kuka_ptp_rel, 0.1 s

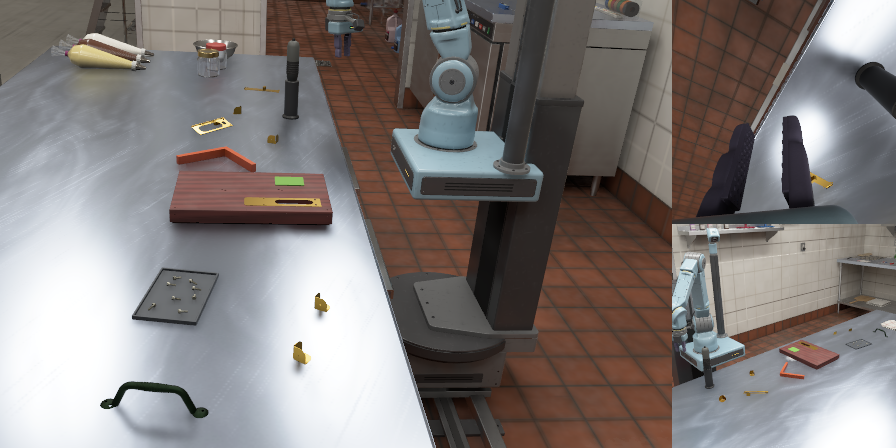R joints 20 14 -27 122 -8 60 -19, 327 -253 177, -6 6 -100, 76 65 0, 25. Torso joints 430. Base. Camera 566 1724 586, -12 -90 -43, -99 10 7

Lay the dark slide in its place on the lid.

SET_base({forward 0.1, left -6.5, turn_left 0.00})
